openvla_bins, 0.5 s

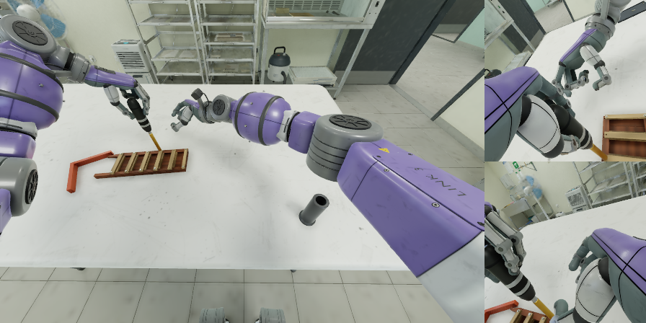R -238 -134 543, -85 47 24, -24 -74 62, 29, tips 16 16 107, 16 77 108, 6 43 74, -10 40 66. L -318 -153 497, 9 65 76, -80 50 -33, 22, tips 15 -25 125, 24 -62 125, 6 -61 125, -10 -43 56. Base. Head 0 50. Camera 1236, 0 -64 -77

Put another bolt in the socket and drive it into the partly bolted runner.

72 137 123 128 128 128 72 128 129 127 128 127 127 128 128 128 128 128 128 128 128 128 128 128 128 18 128 128 128 128 128 128 128 128 128 128 128 128 128 128 128 128 128
